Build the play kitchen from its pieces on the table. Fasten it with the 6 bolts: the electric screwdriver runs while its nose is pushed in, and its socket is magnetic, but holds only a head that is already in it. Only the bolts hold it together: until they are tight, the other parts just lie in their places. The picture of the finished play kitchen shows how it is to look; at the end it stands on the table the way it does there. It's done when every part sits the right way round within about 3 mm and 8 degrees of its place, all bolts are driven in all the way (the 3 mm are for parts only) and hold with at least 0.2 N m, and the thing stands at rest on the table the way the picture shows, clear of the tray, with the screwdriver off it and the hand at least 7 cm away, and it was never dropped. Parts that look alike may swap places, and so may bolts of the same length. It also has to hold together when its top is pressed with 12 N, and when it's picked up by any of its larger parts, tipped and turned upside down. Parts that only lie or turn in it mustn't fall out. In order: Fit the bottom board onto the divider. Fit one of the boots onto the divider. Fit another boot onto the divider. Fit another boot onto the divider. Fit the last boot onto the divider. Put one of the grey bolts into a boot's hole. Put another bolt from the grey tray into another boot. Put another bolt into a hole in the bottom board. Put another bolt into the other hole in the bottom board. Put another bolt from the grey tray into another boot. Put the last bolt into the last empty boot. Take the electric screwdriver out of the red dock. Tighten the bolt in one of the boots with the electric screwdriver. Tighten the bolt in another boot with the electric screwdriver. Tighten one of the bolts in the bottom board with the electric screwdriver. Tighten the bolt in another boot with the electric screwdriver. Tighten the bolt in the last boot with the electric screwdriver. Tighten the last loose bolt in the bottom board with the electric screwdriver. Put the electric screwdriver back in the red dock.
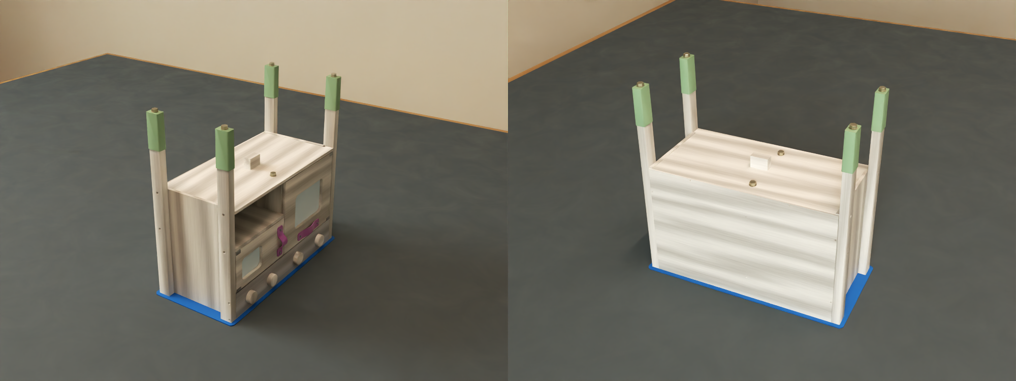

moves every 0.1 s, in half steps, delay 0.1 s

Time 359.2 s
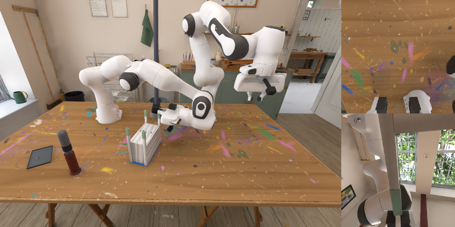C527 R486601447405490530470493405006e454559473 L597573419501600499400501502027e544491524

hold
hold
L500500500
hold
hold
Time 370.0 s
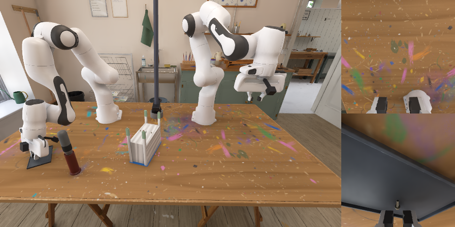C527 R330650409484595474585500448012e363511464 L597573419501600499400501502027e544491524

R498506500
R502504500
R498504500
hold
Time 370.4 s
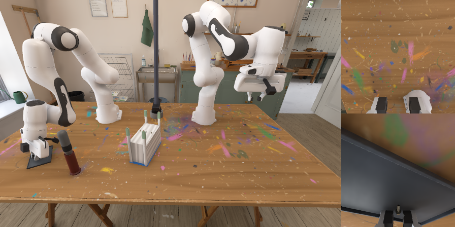C527 R329651409483595474585501447012e364512463 L597573419501600499400501502027e544491524

hold
R500502500500500500488
hold
hold
hold
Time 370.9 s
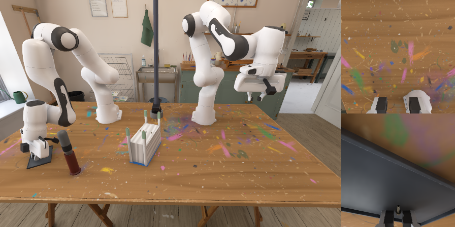C527 R329651409483595474585501447006e364512462 L597573419501600499400501502027e544491524

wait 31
R500500500
R500490500
R500472500
R500446498
R500426498498500500500
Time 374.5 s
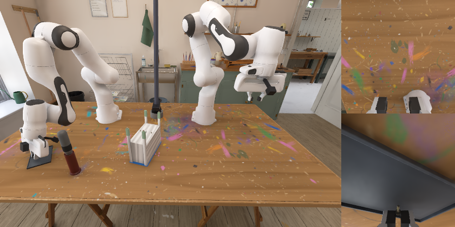C527 R329648409483595474585501447006e364510464 L597573419501600499400501502027e544491524

R502408500494498501500
R502398502492496503500
R502394500489496508500
R506398497485496509500
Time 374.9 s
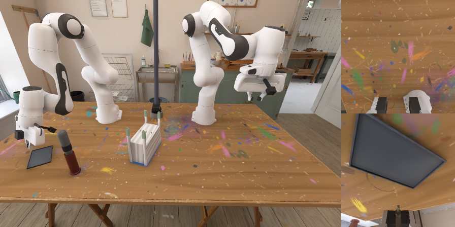C527 R329630409482594470586500448006e368498480 L597573419501600499400501502027e544491524

R511418496487496508500
R513440496489496506500
R517454495489496506500
R518456497489496506500
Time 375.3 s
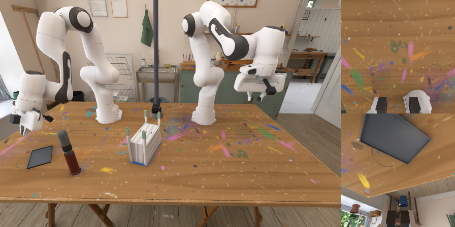C527 R331612408477589461587501451006e373491495 L597573419501600499400501502027e544491524

R526460498489496506500
R538464497489496504500e493494540
R544464496487494504500
R552462495485494507500
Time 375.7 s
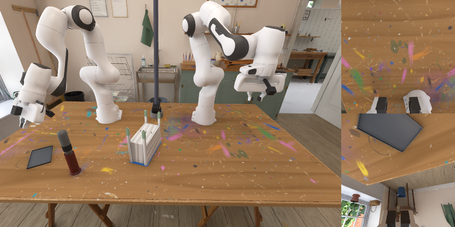C527 R336602407474584453588501452006e373490504 L597573419501600499400501502027e544491524

R567460490483494509500e487498557
R587470487481492509500
R597474485477492510500
R603482486475492510500
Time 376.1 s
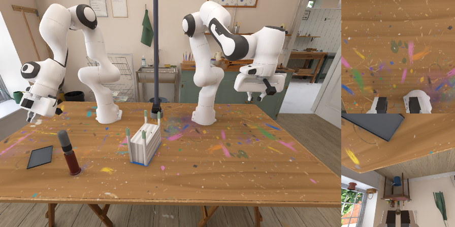C527 R350594406471575441590500456006e371489516 L597573419501600499400501502027e544491524

R606488490475492510500
R607492496475492510500
R608496502477492510500
R607494506475492510500
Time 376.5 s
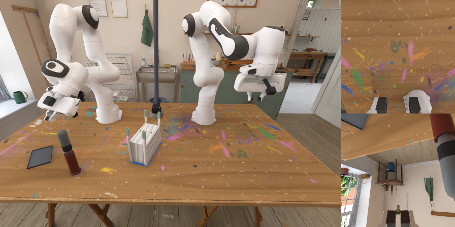C527 R372592403469561427592500461006e370489521 L597573419501600499400501502027e544491524

R606492512475492510500
R607492520475490508500
R606492528477492508500
R603494535479494508500
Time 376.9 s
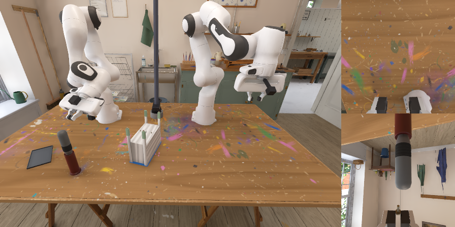C527 R395590405470544416594500466006e372489521 L597573419501600499400501502027e544491524

R601494542485494507500
R596496548489494504500
R591496557492496501500
R588496562
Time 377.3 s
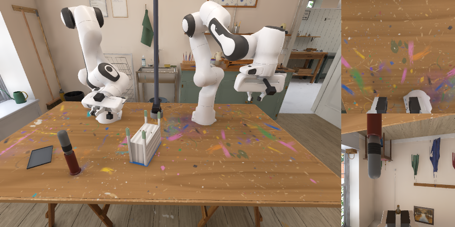C527 R416589414471532410595501470006e376488520 L597573419501600499400501502027e544491524

R588498564
R587500566
R585500569
R583502571
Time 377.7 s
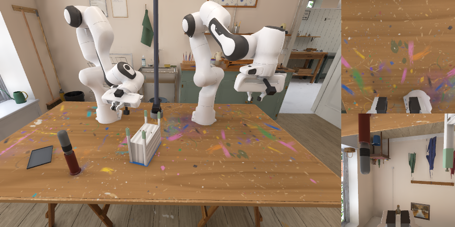C527 R435589427472531409595500470006e380488520 L597573419501600499400501502027e544491524

R581506571
R581508569
R578514562
R568520555
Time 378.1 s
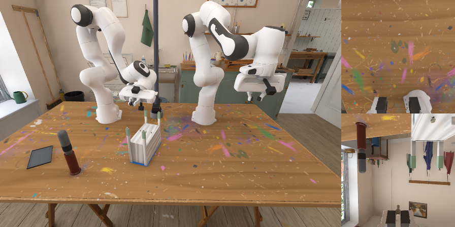C527 R453589442472531409595500470006e389488518 L597573419501600499400501502027e544491524

R552528542
R535530526
R518528509
R508522501
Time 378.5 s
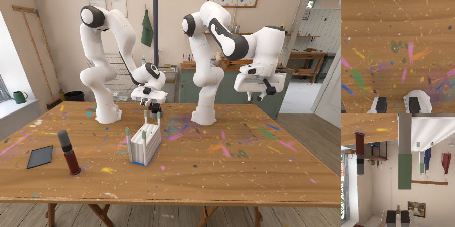C527 R464595451471531409595501470006e401489514 L597573419501600499400501502027e544491524

hold
R500504500
hold
hold
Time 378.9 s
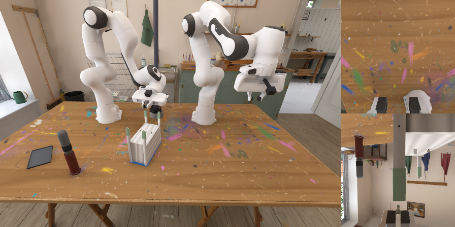C527 R466598452472531409596500470006e404490513 L597573419501600499400501502027e544491524

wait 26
R500502498
R499504496
R499506496
hold
R500504500
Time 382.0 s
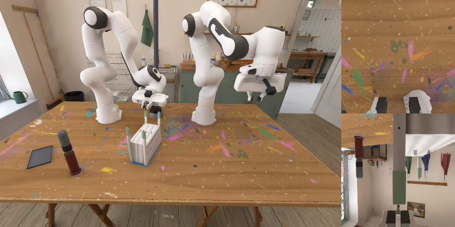C527 R465599451472531409596500470006e405490512 L597573419501600499400501502027e544491524

hold
R500502500
hold
R500502500
R500502498
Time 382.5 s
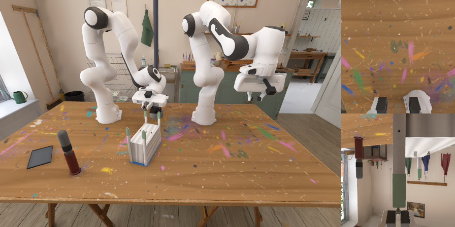C527 R465599451472531409596500470006e405490512 L597573419501600499400501502027e544491524

R500502498494502503500
R500500498487502504500
R500500498477500506500
R500500500471500509500
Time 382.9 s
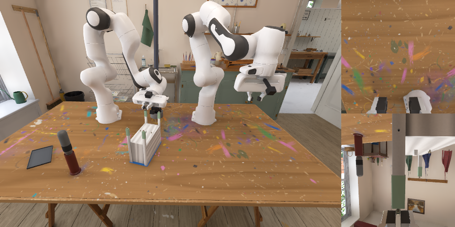C527 R466599451471525408595500470006e408491511 L597573419501600499400501502027e544491524

R500500500465500510500
R500500502465500510500
R501498506467498510500
R501498508469500509500
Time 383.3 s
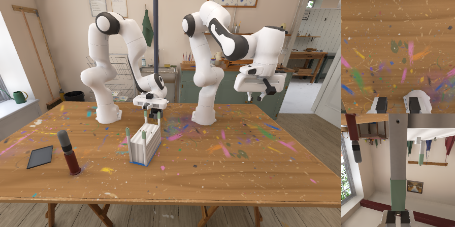C527 R466599451470500405595500470006e419495508 L597573419501600499400501502027e544491524

R503500506479500508500
R500504502
R500504500
R500506500
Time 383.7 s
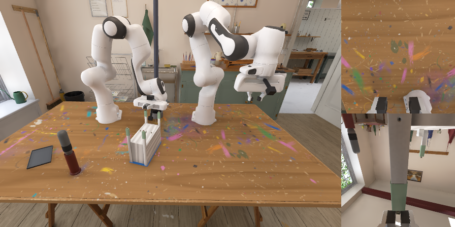C527 R466599452470488405595500470006e427500506 L597573419501600499400501502027e544491524

hold
hold
R500504500
hold
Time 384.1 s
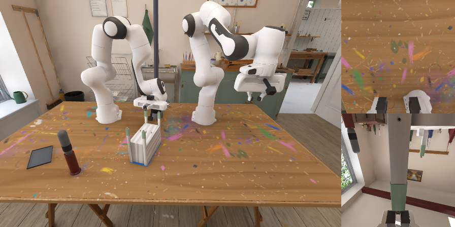C527 R466599452470487405595501470006e427500506 L597573419501600499400501502027e544491524

hold
hold
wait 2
Re499502484
hold
